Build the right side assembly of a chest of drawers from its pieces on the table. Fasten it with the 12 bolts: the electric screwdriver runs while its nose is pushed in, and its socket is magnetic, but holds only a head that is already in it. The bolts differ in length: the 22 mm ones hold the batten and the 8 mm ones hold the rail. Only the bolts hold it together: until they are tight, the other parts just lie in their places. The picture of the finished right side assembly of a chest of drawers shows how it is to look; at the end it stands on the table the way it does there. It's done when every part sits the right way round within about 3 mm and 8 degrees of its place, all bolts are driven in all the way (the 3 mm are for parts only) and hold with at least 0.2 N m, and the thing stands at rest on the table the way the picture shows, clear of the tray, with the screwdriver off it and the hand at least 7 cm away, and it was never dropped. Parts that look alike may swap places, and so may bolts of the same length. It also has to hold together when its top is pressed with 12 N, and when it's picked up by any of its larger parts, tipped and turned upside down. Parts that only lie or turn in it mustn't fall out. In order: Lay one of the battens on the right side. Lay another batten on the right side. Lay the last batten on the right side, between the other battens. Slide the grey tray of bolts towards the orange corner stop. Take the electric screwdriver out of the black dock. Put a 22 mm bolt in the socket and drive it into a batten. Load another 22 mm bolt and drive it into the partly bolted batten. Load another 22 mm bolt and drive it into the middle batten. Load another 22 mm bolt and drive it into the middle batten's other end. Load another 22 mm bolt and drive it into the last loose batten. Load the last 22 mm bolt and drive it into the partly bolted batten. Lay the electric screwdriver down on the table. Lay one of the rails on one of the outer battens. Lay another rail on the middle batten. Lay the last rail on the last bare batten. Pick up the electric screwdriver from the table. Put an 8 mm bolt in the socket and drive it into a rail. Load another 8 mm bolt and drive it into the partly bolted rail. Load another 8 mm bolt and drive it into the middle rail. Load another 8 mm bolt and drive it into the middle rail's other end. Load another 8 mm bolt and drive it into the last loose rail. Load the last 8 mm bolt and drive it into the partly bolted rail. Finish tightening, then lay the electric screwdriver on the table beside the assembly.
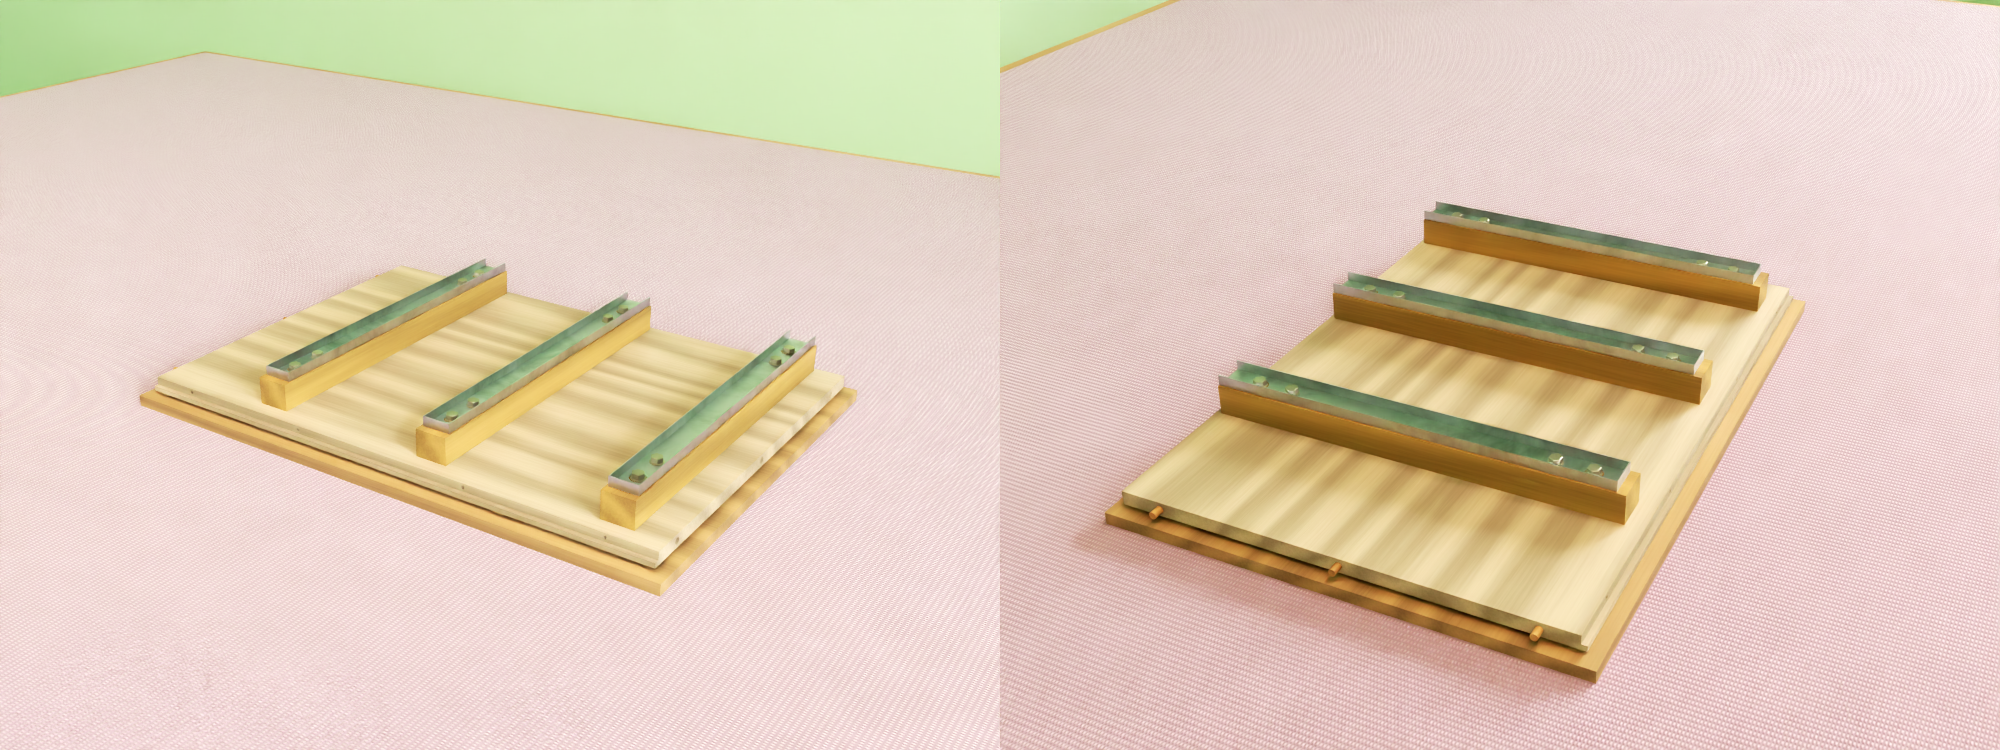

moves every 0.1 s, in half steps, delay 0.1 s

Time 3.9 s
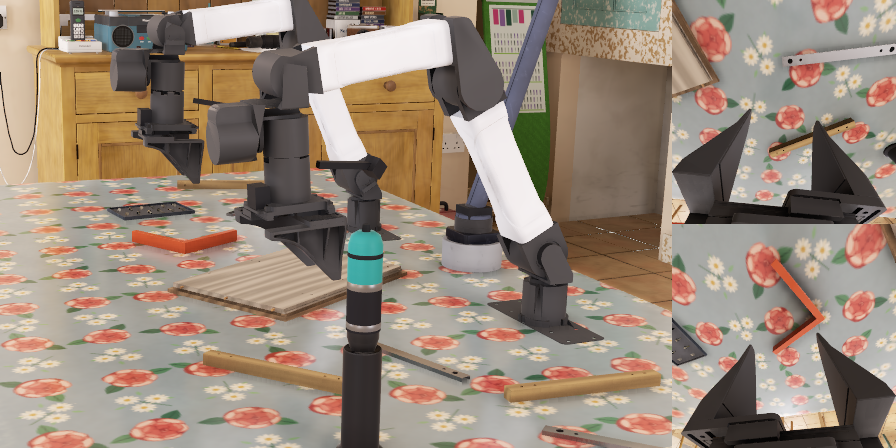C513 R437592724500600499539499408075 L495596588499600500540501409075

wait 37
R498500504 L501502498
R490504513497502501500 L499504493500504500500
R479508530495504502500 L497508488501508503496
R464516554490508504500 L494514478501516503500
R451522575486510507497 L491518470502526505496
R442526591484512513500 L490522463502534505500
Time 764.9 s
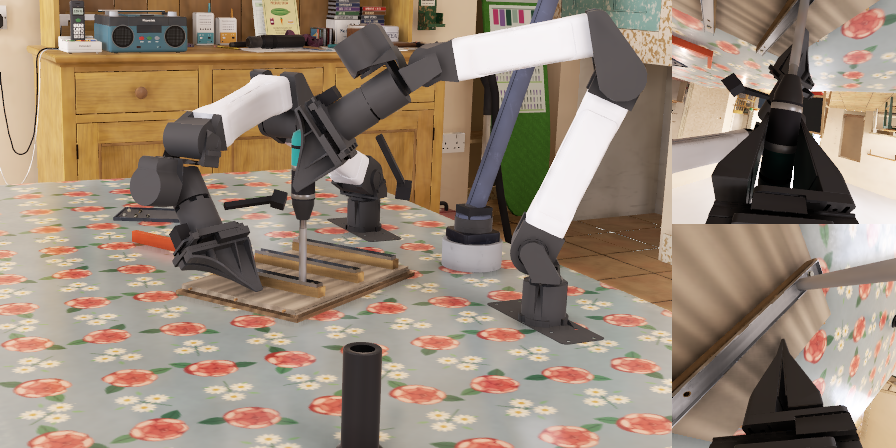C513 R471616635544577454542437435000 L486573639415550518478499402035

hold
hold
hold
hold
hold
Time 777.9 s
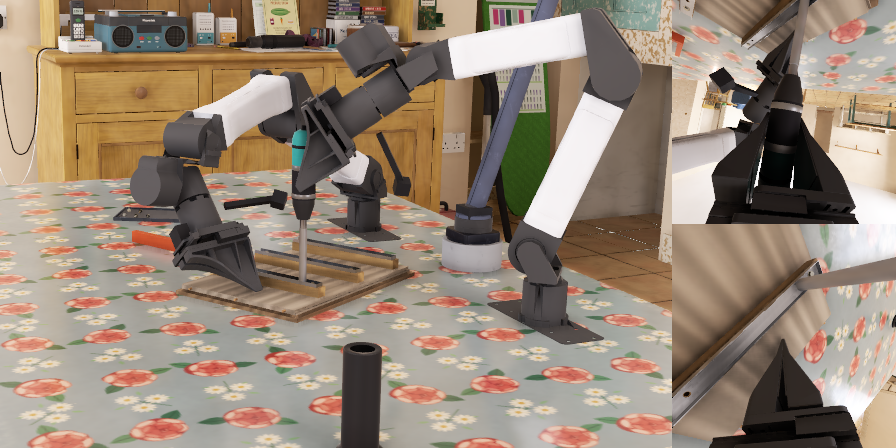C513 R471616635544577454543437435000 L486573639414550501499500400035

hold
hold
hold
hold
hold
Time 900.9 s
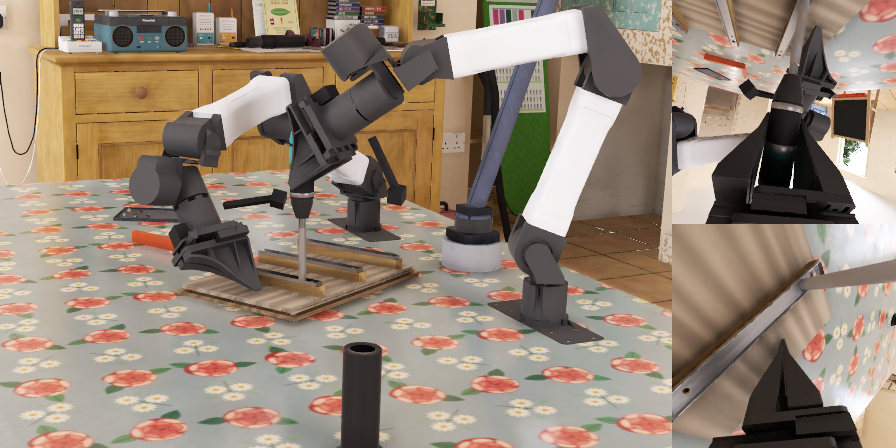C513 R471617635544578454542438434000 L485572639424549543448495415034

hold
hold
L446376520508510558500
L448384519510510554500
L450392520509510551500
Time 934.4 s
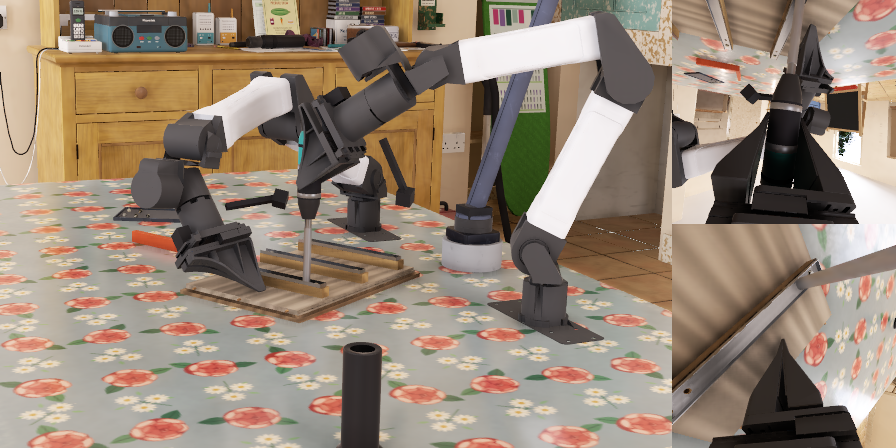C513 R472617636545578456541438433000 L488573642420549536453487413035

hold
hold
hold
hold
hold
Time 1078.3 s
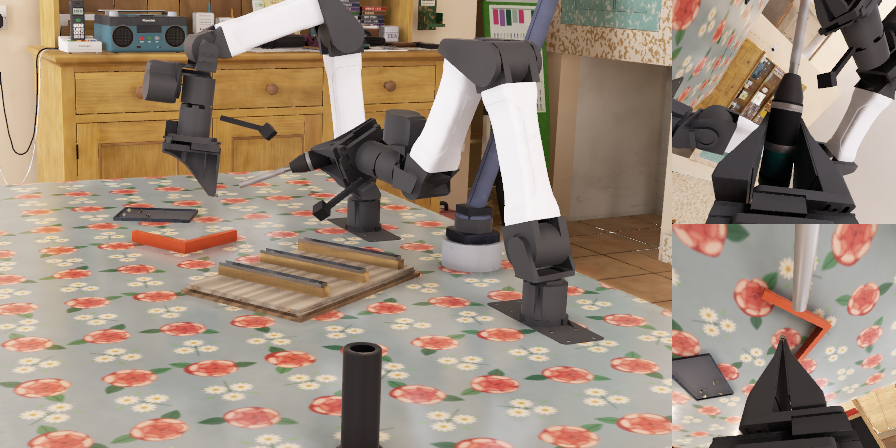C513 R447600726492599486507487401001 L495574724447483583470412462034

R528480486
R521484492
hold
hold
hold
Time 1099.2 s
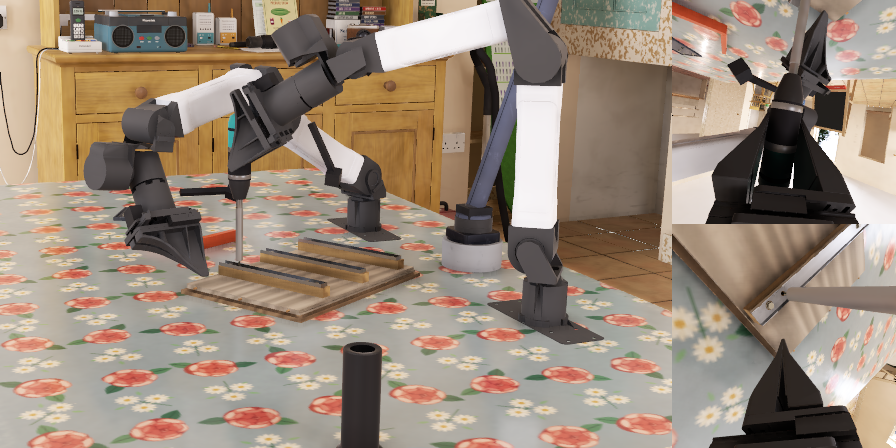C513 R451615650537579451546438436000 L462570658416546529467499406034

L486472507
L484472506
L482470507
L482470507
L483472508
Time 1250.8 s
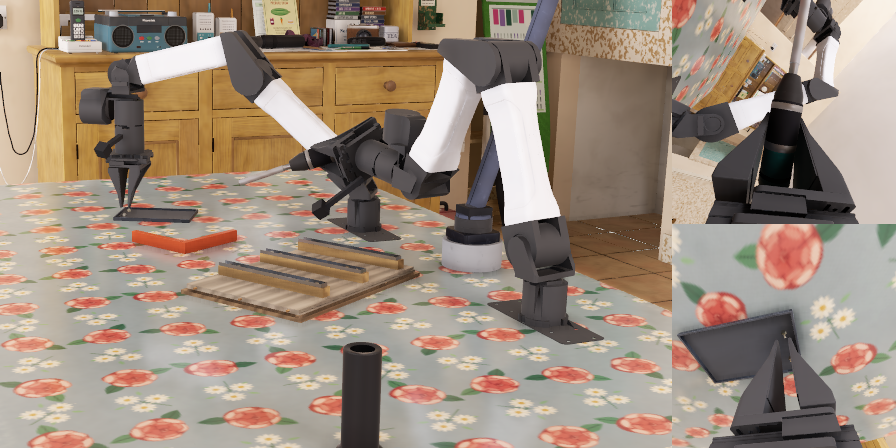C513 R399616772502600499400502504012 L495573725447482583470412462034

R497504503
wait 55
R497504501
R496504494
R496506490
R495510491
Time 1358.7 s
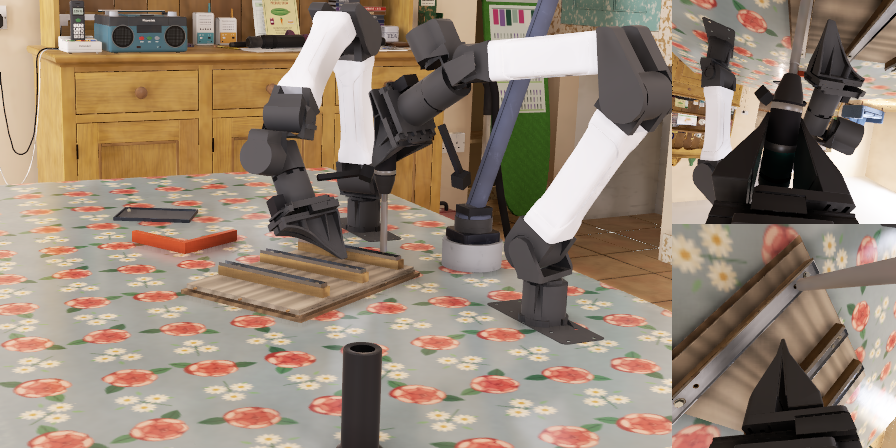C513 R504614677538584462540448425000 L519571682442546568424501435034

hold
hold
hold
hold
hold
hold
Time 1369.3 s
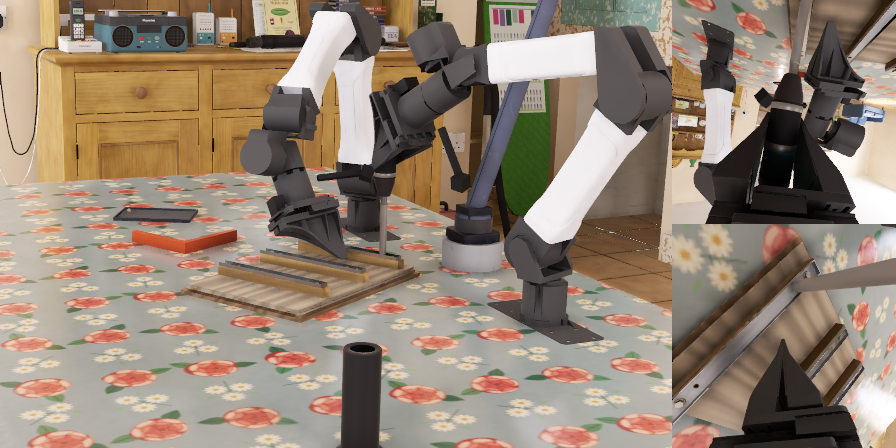C513 R504614677538584462540448425000 L519572683442546567424500435034

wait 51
L489482506503498508500
R496506498 L493492501500498504500
R496510498 L497504497496498500500
R496512498 L501516492493498497500
R496514500501500503500 L505524487489500495500
R495516502502500505500 L508528486
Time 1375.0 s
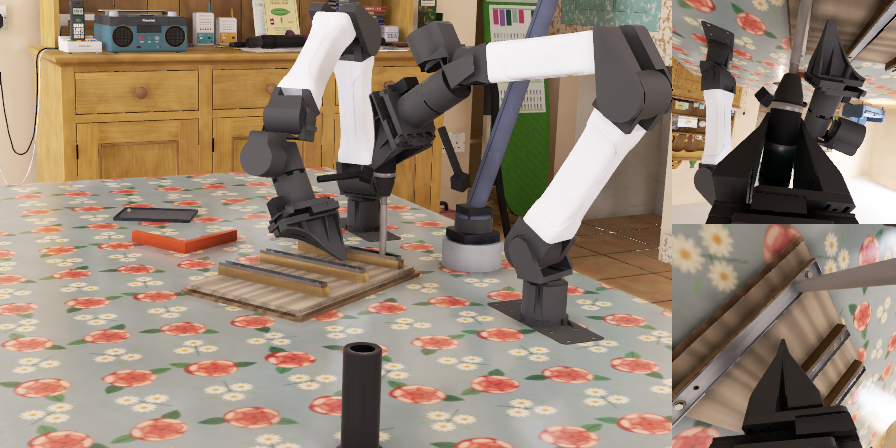C513 R504615677538585462540448425000 L519572683443547567424500435034

R491518505503500508500 L506528485489498495500
R488518508507502509500
R485518509506502511500
R485518509
L504526486
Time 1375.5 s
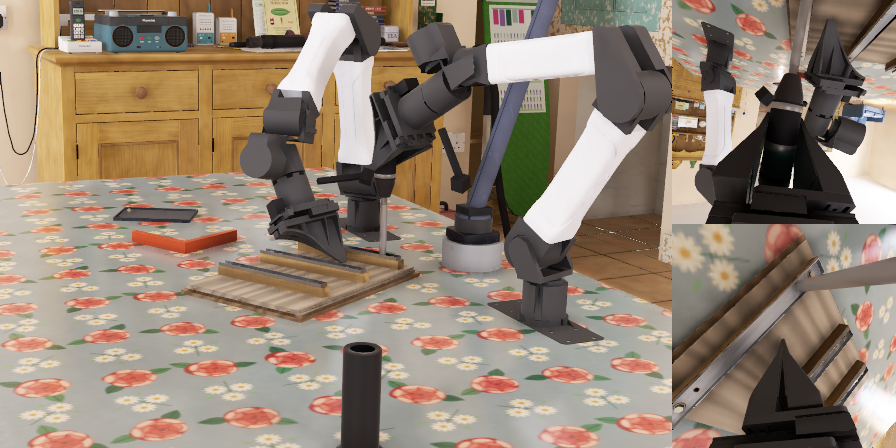C513 R504616677537585462541449424000 L520573683443547567424500435034

hold
L503524488
hold
L502522490489498495500
hold
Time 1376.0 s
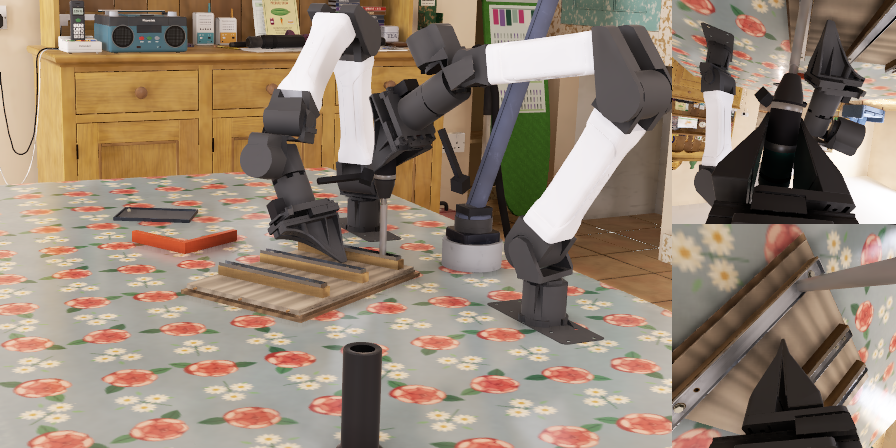C513 R504616677537585462541449424000 L520573683443547567424500435034

hold
hold
hold
hold
hold
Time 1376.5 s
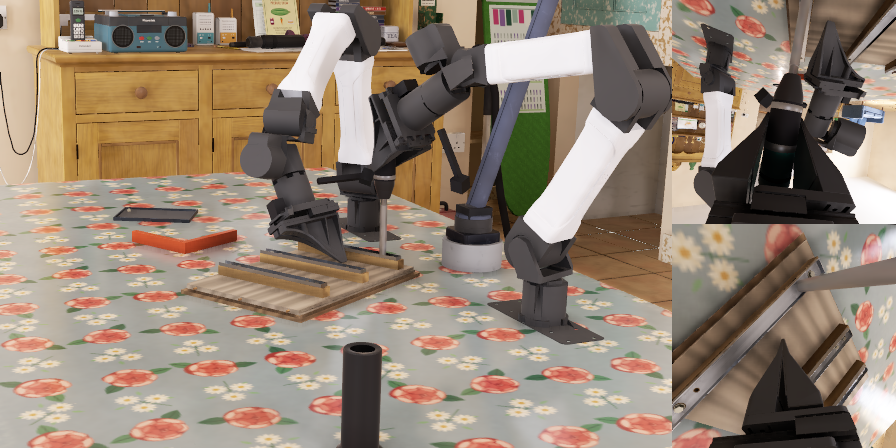C513 R504616677537585462541449424000 L519573684443548567424500435034

hold
hold
L503520488489500495500
L500520489
hold
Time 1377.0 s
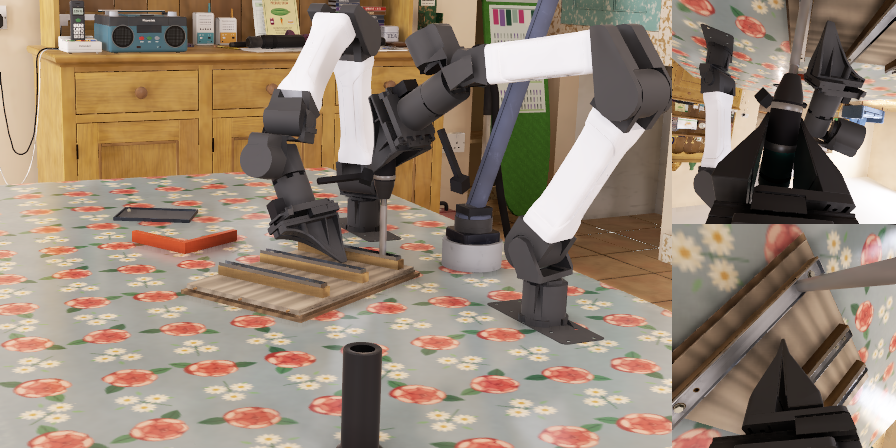C513 R504616677537585462541449424000 L519573684443548566424500435034

L503520493
L504520491491500496500
L504518491
hold
hold
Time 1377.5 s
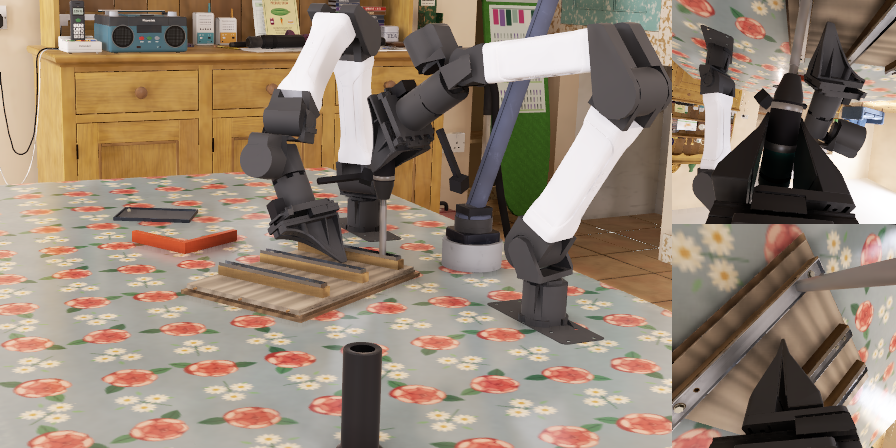C513 R504616677537585462541449424000 L519574684443549566424500435034

L504518491
L506520492
hold
hold
hold
hold
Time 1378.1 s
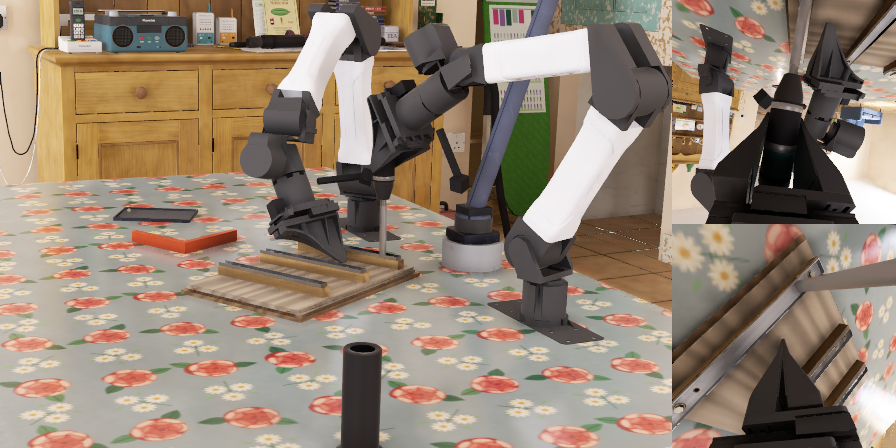C513 R504616677537585462541449424000 L519574684443549566424500435034

L504520491
L502522490
hold
L503520488
hold
hold
L506520492
L506522492489502495500
L507524490
L505526487
L507528488
L507530488487502495500
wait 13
L508524486
L510520487490502498500
L506502492497502503500
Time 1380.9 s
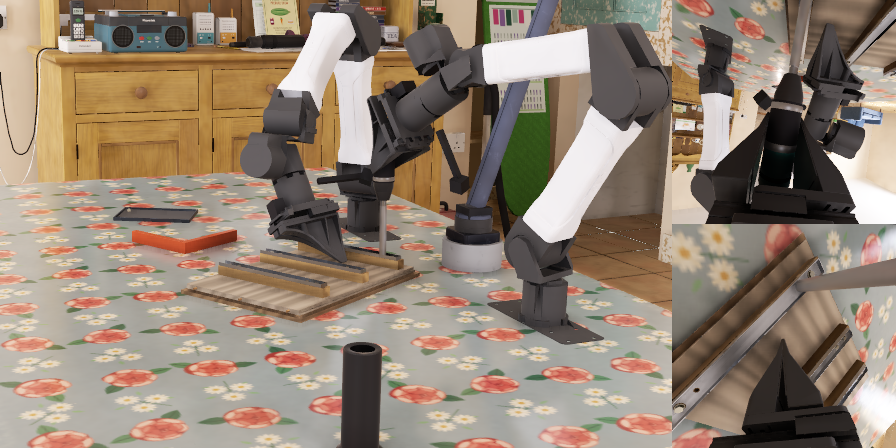C513 R504616677537585462541449424000 L519574684443549566425500434034

L497482501503500508500
L491462507510500513500
L487448514513500516500
L487442516515500515500
L487442516
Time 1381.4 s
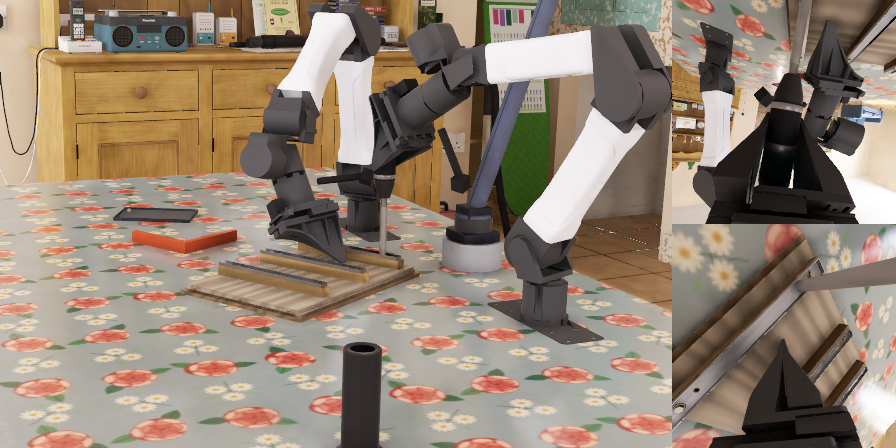C513 R504616677537585462541449424000 L519572684442547566424499435034

L487446514513500514500
L490458513511500511500
hold
hold
hold
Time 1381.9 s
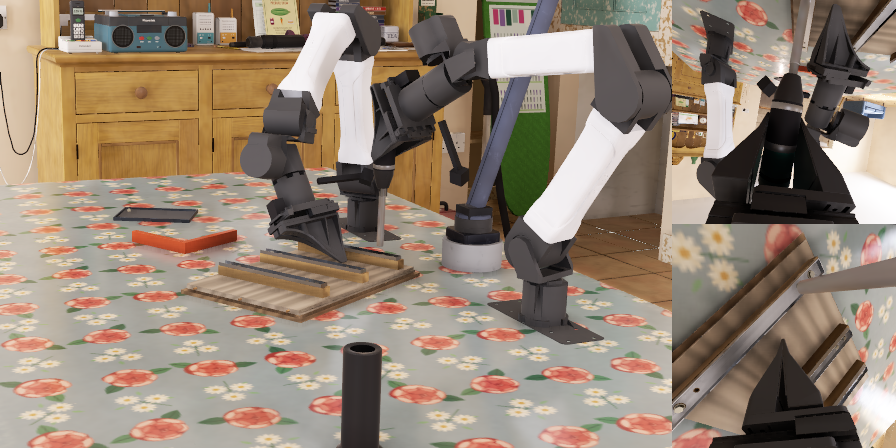C513 R504616677537585462541449424000 L519568684441544568424499435034

L491474507
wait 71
R488516508507500509500 L491478507506500507500
R493510501504500506500 L494486504504500506500
R496500498501500503500 L495490502503500503500
R494488498499502502500 L492482503504498506500
R489476500501504503500 L489468506505498509500
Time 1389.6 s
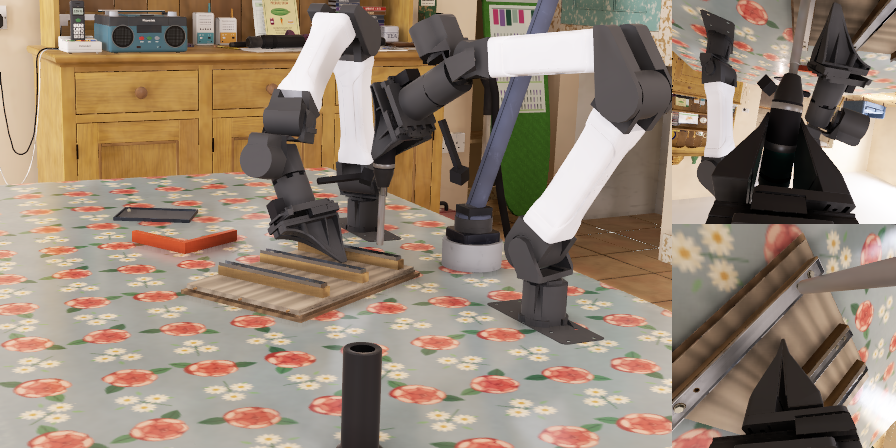C513 R504616677537585462541449424000 L519568684441544568424499435034

R478462500501508503500 L485454509508500512500
R463456500506514501500 L482442512507500518500
R438466502513526501500 L476436516507502525500
R417478506518536499514 L470434515506502533500
R400490510522544499506 L465440511503502538500
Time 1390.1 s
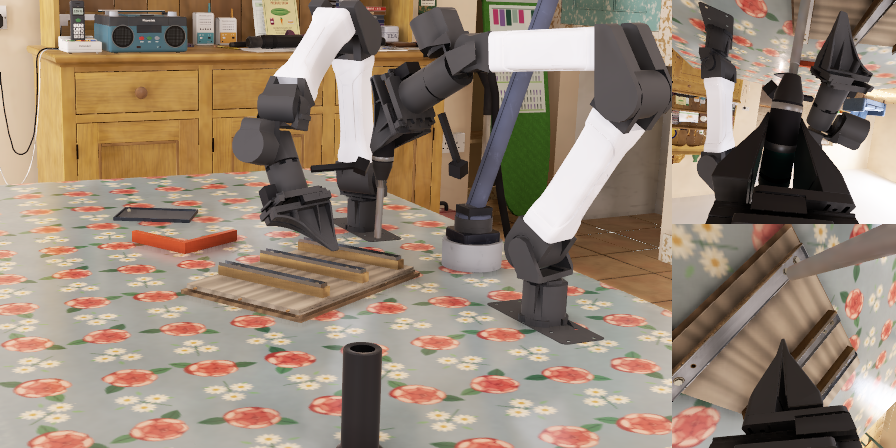C513 R498610675534585459537448423000 L518565685440542568424497435034

R388496513525548498500 L461442510502502546500
R380498516525550498500 L459442509500504550500
R378498522523552497500 L459442509500502552500
R378500531523552497500 L457440510499502554500
R380502538524554495505 L455438514499502554500
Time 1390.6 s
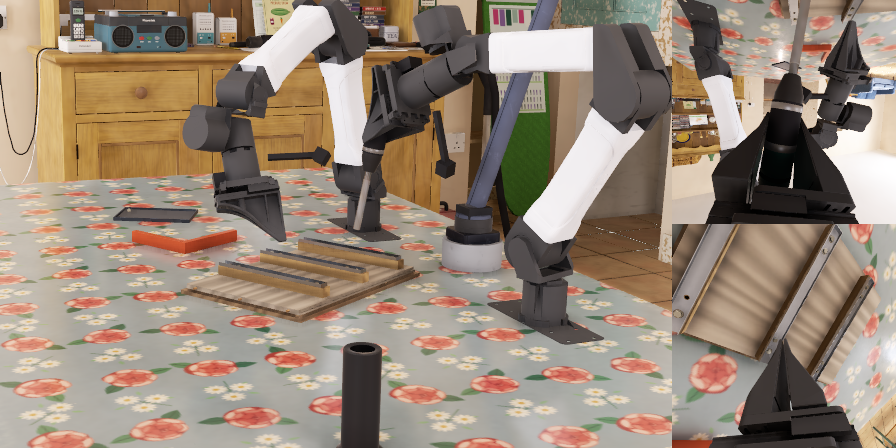C513 R477607676522589459514456411002 L515562685436536568424482438034

R382504543524554495500 L452438521501502555500
R384504548522554494500 L449440533501504553500
R383506555522554494500 L449446552504510552500
R385506562522554494500 L451450568506514553500
R387506571520552493500 L452454582510516552500
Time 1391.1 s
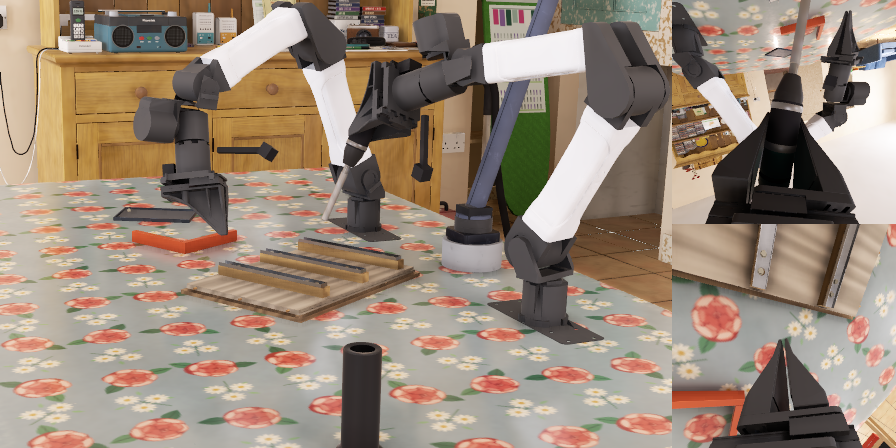C513 R453607683511592463483465408004 L509560688432527568428462442034

R390506579521552492504 L451456590512518553500
R395504588521552492500 L451458594515518556500
R401504595521554492500 L452458593517518557500
R409506602520554489500 L460458589516518559500
R414510609520554489503 L466452581518518560500
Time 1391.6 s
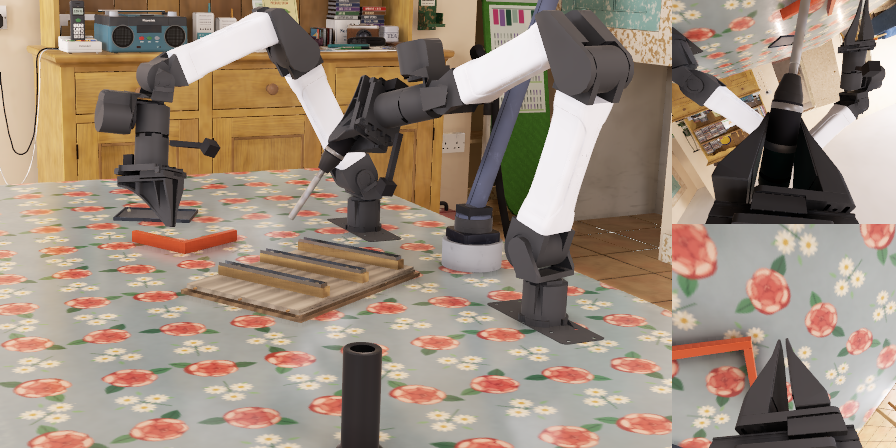C513 R430607697501595469454473416006 L502566702435518574431446452034

R417512613520554489500 L473448573520518561500
R422512617518552488500 L479444565519516562500
R429514620517552490500 L486438559519516562500
R437514623517552490500 L493432553521514563500
R447516625518552488500 L498426547521512563500
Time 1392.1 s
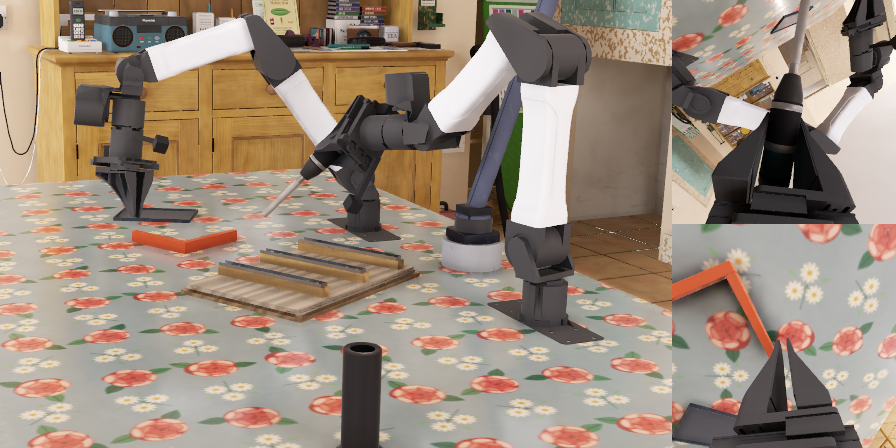C513 R412608717496597478428482433008 L497572714440505580439432459034

R452514629516552487505 L500424541521510563500
R460514635516552487500 L504426536521508563500
R468512641516552487500 L509428530519508562500
R475512646514552487500 L513430525518506560500
R479512647514552487500 L512430518518502555500
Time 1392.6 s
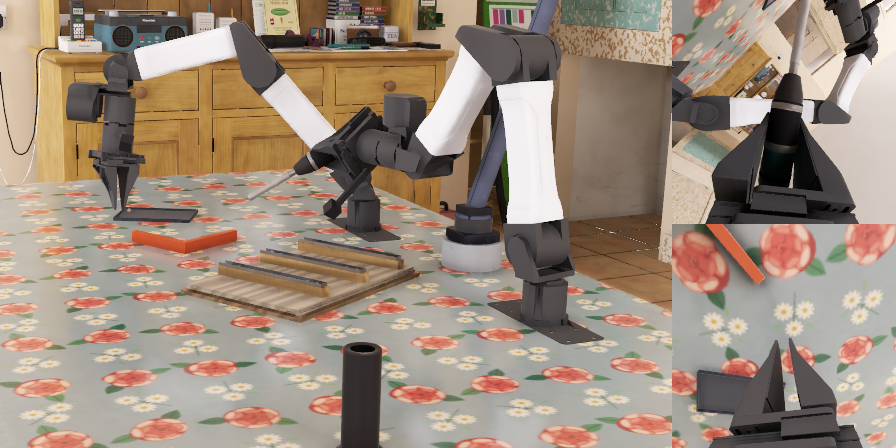C513 R402610742495599486409490460013 L496573722447491584454420462034

R488512647514550487500 L508434508518498549500
R498512643514550487503 L501442498516494539500
R508514634513546486500 L496454494512492527500
R513518623512544488497 L494464493507490518500
R511524598509536489500 L494470493
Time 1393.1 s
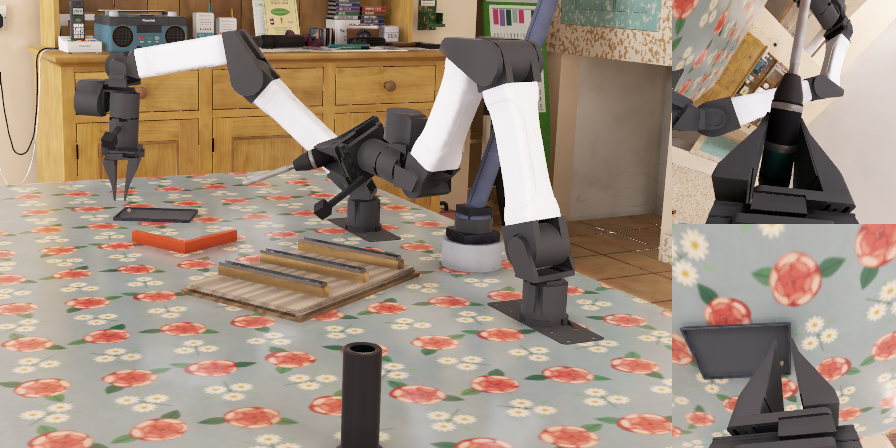C513 R398611769497600496401497488016 L497573725450482585468413462034

R507528570508526492500 L494472493506492511500
R502524540 L494472493
L494468493
R498510510502504501500
R498508506502504501500
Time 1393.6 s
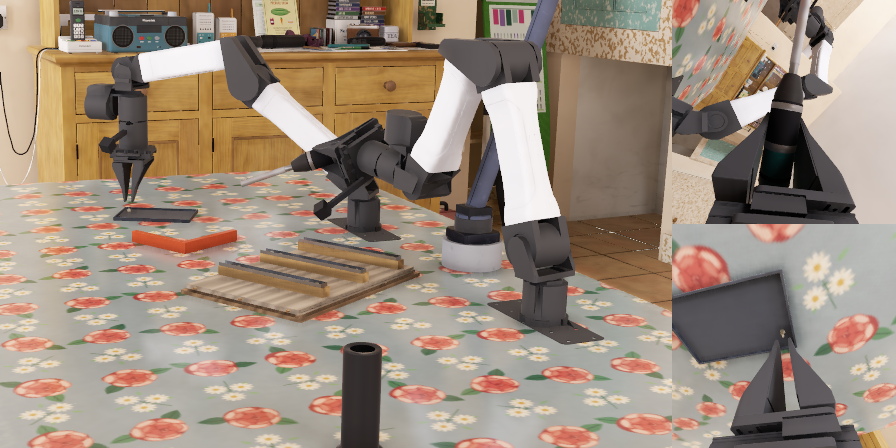C513 R399615783501600499400501503011 L496574725447482583470412462034

hold
hold
hold
R497500503
hold
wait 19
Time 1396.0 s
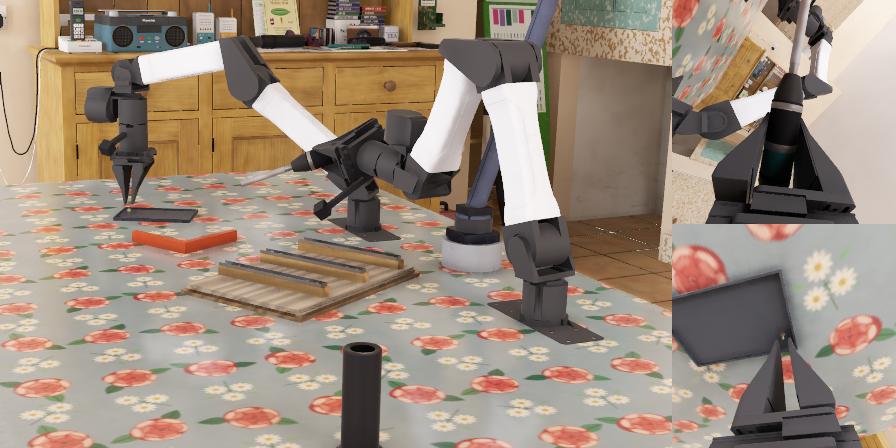C513 R399616783501600499400501504011 L496574725447482583470412462034

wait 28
R497500501
R499502493
R498506490
R497506492
R494506498
R493510501
R492510503
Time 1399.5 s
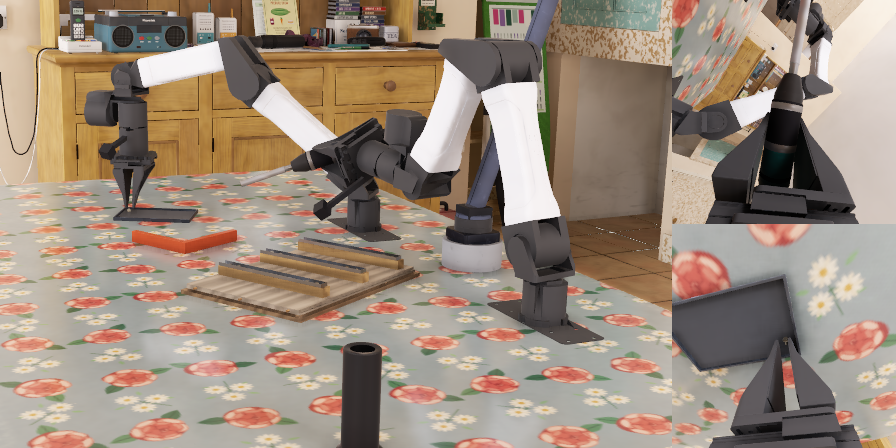C513 R400618781502600499400502504011 L496574725447482583470412462034

R492508503
hold
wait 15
R494504504
hold
hold
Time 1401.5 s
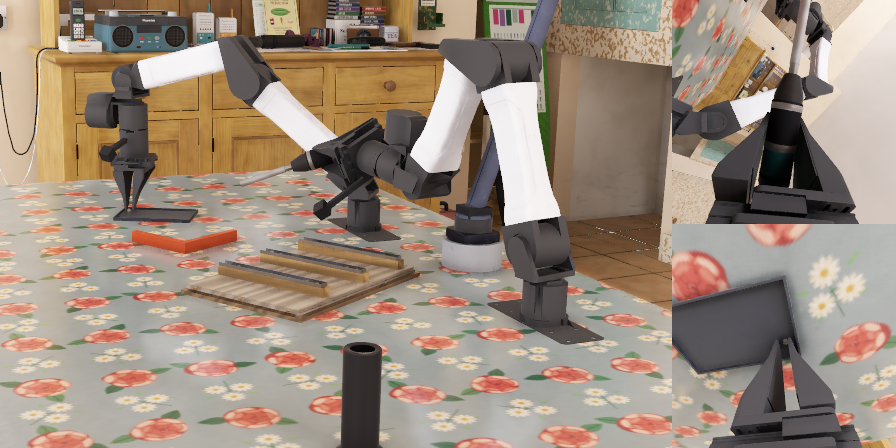C513 R400619781502600499400502505011 L496574725447482583470412462034

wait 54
R495502502
R495500502
hold
hold
R495500502503500503497
hold
R499500502502500501497
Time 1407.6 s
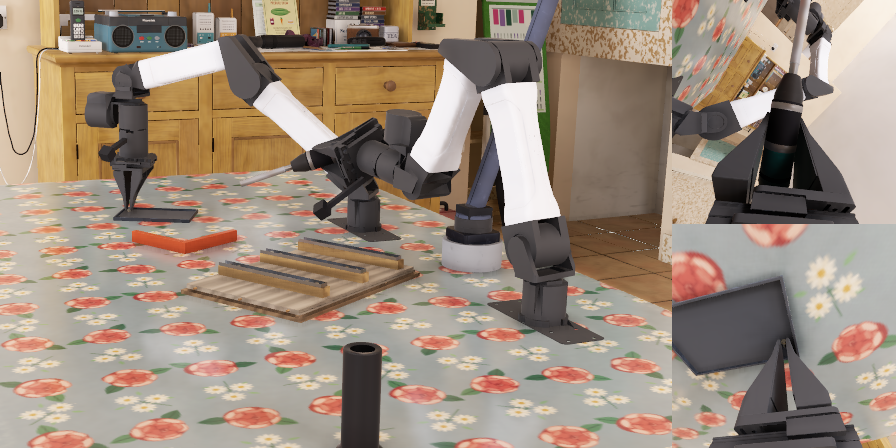C513 R399619781501600499400501505007 L496574725447482583470412462034

hold
hold
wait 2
R499500502503500499509
hold
hold
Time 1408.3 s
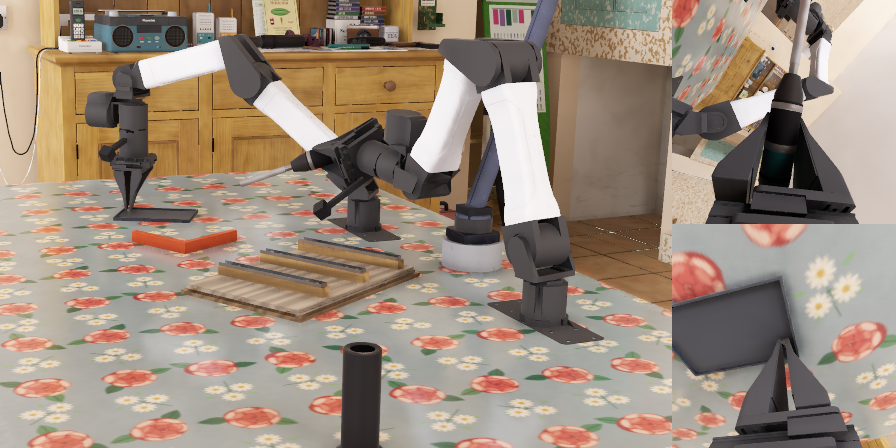C513 R399618781500600500400500504006 L496574725447482583470412462034

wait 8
R504502500
R508502497
R510504496
R511502494
R510500491
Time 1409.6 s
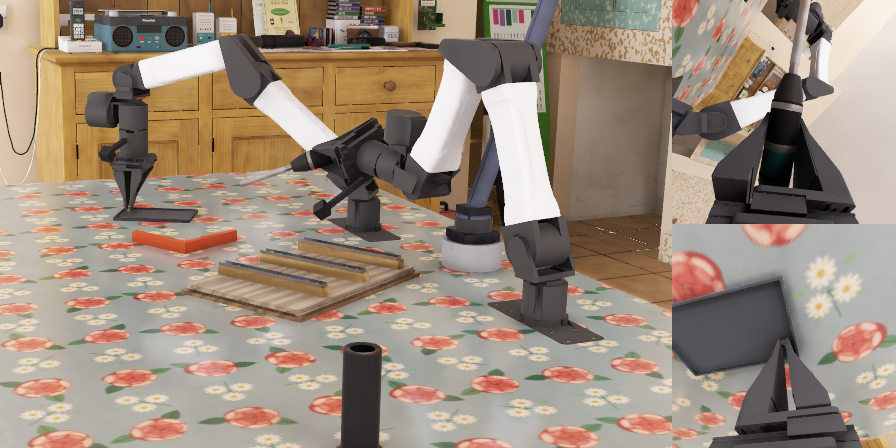C513 R399619781497600497401498512006 L496574725447482583470412462034

R512500492
R515500491
R517500490
R518502488
R518500488498500495500
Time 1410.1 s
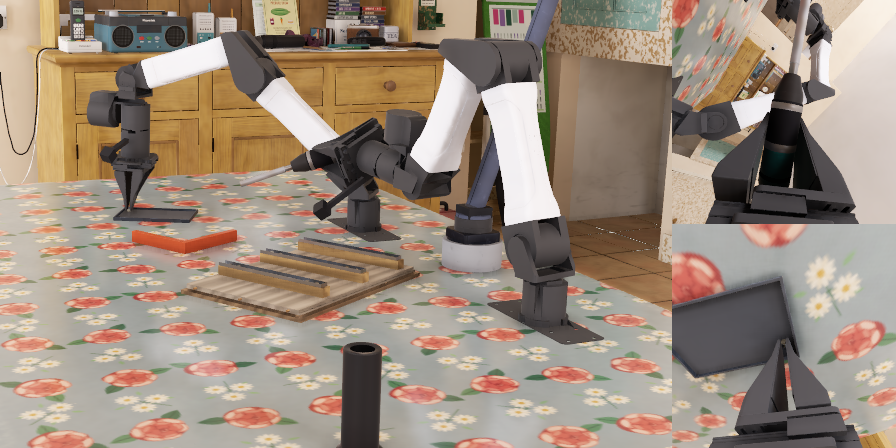C513 R400619781498600501400498505006 L496574725447482583470412462034

R515500491498500495514
R510500496497500497505
R508500497499500497497
R505498498499500497497
R503498497
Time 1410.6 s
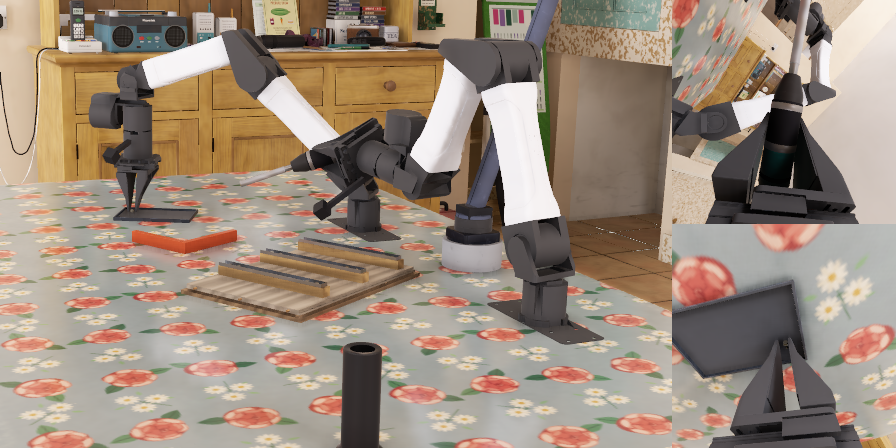C513 R402619780500600501400500505013 L496574725447482583470412462034

R503498499500500500497
hold
R501498498500500500497
R498494499
R498488499
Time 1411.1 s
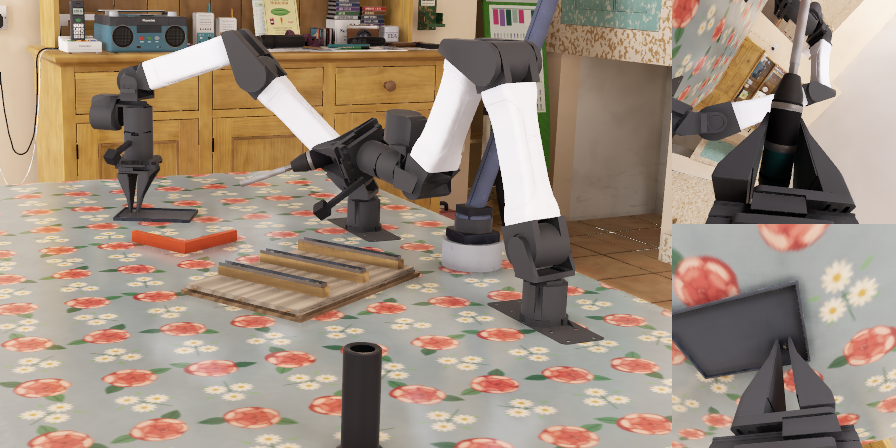C513 R402619779501600500400501505011 L496574725447482583470412462034

R501486498
R501486498
hold
hold
hold
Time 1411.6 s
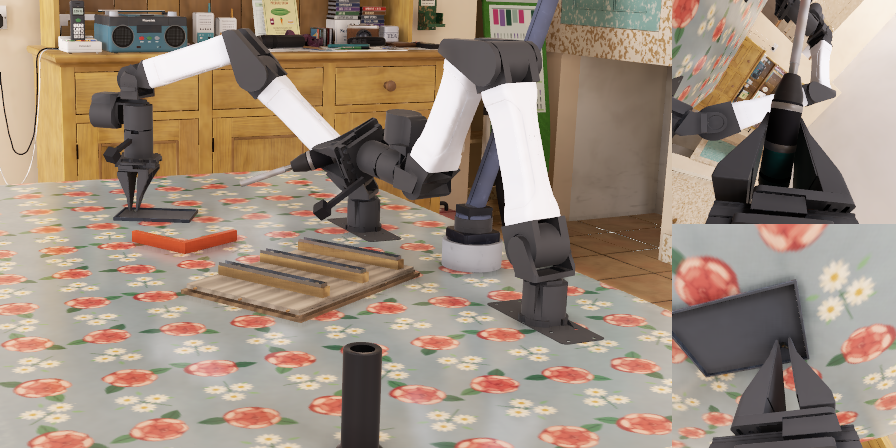C513 R402618779501600501400500505011 L496574725447482583470412462034

hold
hold
R501494498
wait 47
R500492500
R500488504
R499486506499494502500
R499488506497486501500
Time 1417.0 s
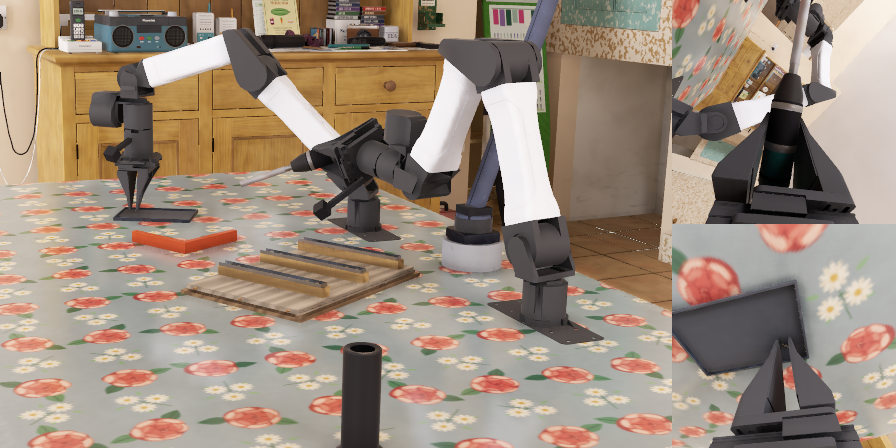C513 R402618779500600501400500505011 L496574725447482583470412462034

R501494503497476501500
R504498502496462500500
R506502501496452500500
R504500500495444502500
R504500500495440502500
